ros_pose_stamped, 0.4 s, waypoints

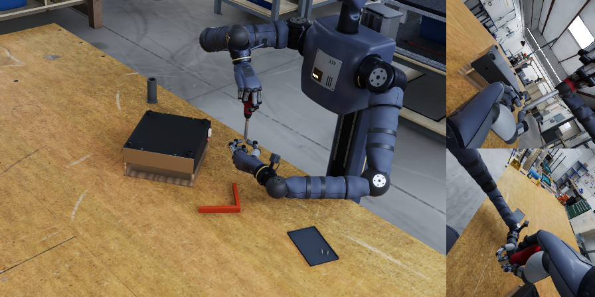R 468 23 274, 0 -9 -100, 12 99 -9, 22, tips 15 30 123, 23 67 125, 6 68 125, -10 43 56, -22 42 51. L 467 19 137, -56 -81 17, -82 57 0, 3, tips 18 -34 106, 18 -60 108, 6 -43 73, -10 -40 63, -22 -39 57. Base. Camera 1475 1273 1152, -49 -67 -55, -83 56 6
right_pose: {position: {x: 0.4679, y: 0.0226, z: 0.2742}, orientation: {x: 0.058, y: 0.997, z: -0.045, w: 0.003}}
right_gripper: {position: 0.0222}
right_thumb: {thumb_x: 0.0147, thumb_y: 0.0301, thumb_z: 0.1233}
right_index: {index_x: 0.0231, index_y: 0.0671, index_z: 0.1248}
right_middle: {middle_x: 0.0058, middle_y: 0.0676, middle_z: 0.1249}
right_ring: {ring_x: -0.0098, ring_y: 0.0425, ring_z: 0.0563}
right_little: {little_x: -0.0217, little_y: 0.0416, little_z: 0.0509}
left_pose: {position: {x: 0.4675, y: 0.0185, z: 0.1373}, orientation: {x: 0.299, y: -0.569, z: 0.355, w: 0.679}}
left_gripper: {position: 0.0028}
left_thumb: {thumb_x: 0.0175, thumb_y: -0.0339, thumb_z: 0.1062}
left_index: {index_x: 0.0184, index_y: -0.0601, index_z: 0.1076}
left_middle: {middle_x: 0.0064, middle_y: -0.0432, middle_z: 0.0734}
left_ring: {ring_x: -0.0098, ring_y: -0.0402, ring_z: 0.0629}
left_little: {little_x: -0.0217, little_y: -0.0395, little_z: 0.0566}
base: {forward: 0.0000, left: 0.0000, turn_left: 0.000}

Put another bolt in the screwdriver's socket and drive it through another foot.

right_pose: {position: {x: 0.4710, y: 0.0153, z: 0.2911}, orientation: {x: 0.065, y: 0.997, z: -0.044, w: 0.004}}
right_gripper: {position: 0.0073}
right_thumb: {thumb_x: 0.0161, thumb_y: 0.0499, thumb_z: 0.1164}
right_index: {index_x: 0.0224, index_y: 0.0589, index_z: 0.1224}
right_middle: {middle_x: 0.0058, middle_y: 0.0597, middle_z: 0.1220}
right_ring: {ring_x: -0.0099, ring_y: 0.0421, ring_z: 0.0561}
right_little: {little_x: -0.0211, little_y: 0.0408, little_z: 0.0514}
left_pose: {position: {x: 0.4729, y: 0.0283, z: 0.1346}, orientation: {x: 0.299, y: -0.569, z: 0.355, w: 0.679}}
left_gripper: {position: 0.0026}
left_thumb: {thumb_x: 0.0176, thumb_y: -0.0331, thumb_z: 0.1068}
left_index: {index_x: 0.0183, index_y: -0.0597, index_z: 0.1074}
left_middle: {middle_x: 0.0063, middle_y: -0.0434, middle_z: 0.0737}
left_ring: {ring_x: -0.0098, ring_y: -0.0402, ring_z: 0.0658}
left_little: {little_x: -0.0216, little_y: -0.0395, little_z: 0.0590}
